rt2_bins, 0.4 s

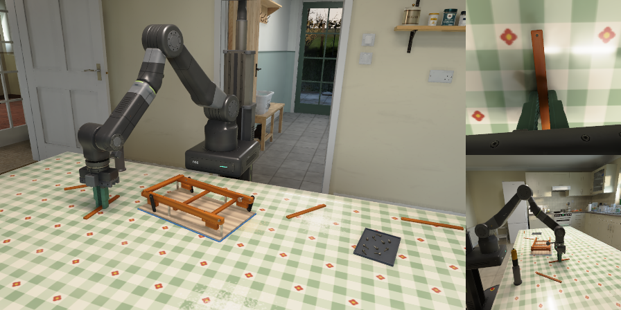R 619 -182 13, 0 0 -100, -7 100 0, 13. Base. Camera 1382 530 504, -89 -32 -31, -35 94 3

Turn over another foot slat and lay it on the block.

0 128 128 133 128 128 128 233 128 128 128
